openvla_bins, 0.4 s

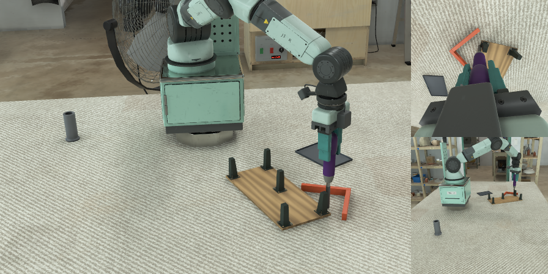R 304 37 1470, 6 91 42, -67 35 -66, 35. Camera 840, -4 -91 -42

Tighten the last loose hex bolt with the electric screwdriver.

128 126 127 128 128 128 1
